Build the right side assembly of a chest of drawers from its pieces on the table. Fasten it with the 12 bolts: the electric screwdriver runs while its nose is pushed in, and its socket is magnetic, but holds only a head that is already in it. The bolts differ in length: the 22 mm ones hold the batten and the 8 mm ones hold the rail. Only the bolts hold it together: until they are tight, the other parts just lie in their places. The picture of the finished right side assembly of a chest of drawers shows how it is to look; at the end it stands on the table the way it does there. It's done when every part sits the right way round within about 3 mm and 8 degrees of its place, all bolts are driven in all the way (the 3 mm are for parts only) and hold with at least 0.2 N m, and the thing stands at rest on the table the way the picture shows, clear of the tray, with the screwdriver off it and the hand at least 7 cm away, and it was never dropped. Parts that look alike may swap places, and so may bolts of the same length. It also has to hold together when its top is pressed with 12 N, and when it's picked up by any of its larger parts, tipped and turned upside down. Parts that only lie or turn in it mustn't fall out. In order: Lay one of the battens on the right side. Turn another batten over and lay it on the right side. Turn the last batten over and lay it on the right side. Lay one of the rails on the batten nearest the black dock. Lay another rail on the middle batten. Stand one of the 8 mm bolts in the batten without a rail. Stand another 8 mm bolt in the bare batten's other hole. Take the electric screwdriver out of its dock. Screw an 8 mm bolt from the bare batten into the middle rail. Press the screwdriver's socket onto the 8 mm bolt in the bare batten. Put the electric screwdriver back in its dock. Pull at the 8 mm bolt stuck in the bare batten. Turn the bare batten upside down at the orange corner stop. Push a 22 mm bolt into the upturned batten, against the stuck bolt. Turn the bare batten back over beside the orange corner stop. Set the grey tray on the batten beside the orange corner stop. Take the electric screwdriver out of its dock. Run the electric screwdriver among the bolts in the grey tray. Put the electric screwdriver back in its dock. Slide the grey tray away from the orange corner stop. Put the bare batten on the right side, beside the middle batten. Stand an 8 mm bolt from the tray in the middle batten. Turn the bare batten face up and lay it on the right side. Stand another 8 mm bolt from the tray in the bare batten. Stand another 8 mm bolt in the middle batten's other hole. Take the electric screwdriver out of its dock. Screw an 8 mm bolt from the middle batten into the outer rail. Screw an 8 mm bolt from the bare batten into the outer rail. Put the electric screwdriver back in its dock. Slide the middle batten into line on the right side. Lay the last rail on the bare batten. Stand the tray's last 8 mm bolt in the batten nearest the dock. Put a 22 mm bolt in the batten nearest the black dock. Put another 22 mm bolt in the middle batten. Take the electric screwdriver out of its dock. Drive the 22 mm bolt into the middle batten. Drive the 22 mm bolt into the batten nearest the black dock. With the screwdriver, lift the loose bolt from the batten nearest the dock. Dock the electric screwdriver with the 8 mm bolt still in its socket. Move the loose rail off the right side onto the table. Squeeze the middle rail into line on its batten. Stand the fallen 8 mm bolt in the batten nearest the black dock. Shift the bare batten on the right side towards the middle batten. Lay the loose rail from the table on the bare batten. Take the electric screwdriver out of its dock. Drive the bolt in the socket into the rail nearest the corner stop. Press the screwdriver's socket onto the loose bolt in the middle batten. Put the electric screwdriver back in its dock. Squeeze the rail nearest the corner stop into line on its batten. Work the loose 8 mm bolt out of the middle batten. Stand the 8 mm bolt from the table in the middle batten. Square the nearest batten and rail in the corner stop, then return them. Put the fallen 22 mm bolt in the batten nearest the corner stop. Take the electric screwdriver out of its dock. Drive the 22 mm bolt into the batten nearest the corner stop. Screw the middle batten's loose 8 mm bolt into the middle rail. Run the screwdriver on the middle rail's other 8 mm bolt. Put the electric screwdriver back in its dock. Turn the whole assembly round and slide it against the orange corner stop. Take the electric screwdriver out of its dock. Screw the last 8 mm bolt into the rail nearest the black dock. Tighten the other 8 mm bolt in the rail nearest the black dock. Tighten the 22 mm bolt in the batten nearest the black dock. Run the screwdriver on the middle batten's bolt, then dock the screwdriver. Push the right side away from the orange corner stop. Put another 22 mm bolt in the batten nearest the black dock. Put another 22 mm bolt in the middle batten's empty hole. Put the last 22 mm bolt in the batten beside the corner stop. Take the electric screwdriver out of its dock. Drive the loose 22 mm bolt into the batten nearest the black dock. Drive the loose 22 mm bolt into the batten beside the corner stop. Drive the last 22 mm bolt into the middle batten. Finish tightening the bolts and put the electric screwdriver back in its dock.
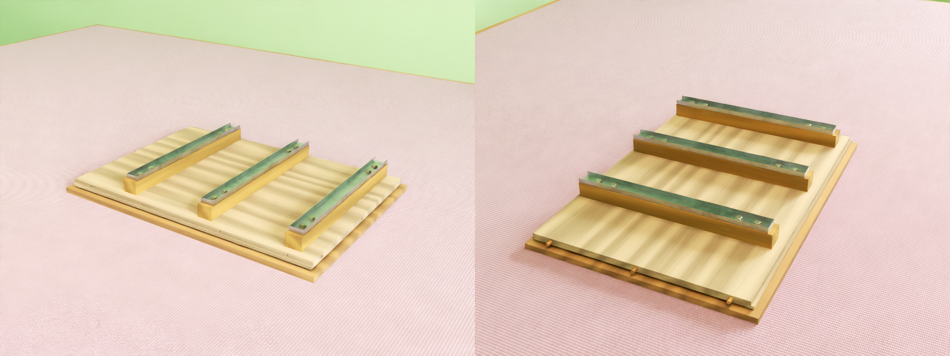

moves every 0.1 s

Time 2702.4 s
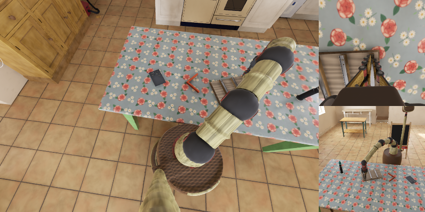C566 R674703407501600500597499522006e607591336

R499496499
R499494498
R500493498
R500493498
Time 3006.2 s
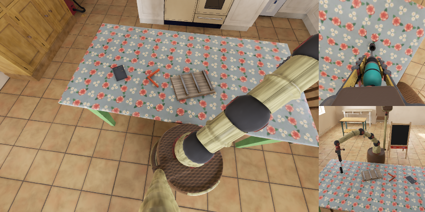C566 R685648376501600500522500403034e603559312

R453506500
R449506500
R449506499
R449506498
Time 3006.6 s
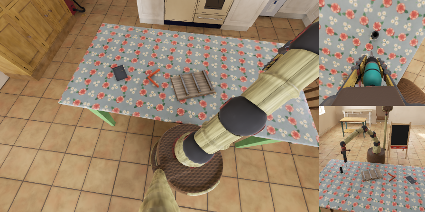C566 R665652376502600500522500403034e590549309

R448507498
R447506498
R446506498499500501500
R446505498
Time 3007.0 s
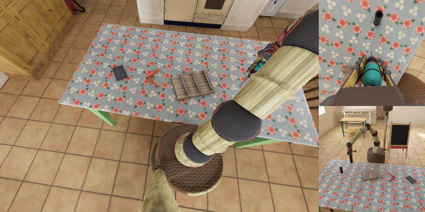C566 R643656376501600500522500403034e578542305

R448505499
R448505499
R448506499
R448507499
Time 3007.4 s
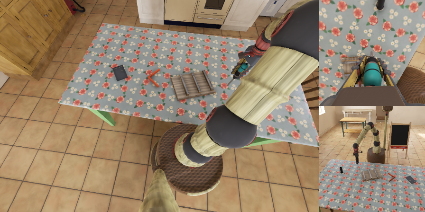C566 R624659376501600500523499403034e568538302

R449507499
R449506498
R449504498
R450504498
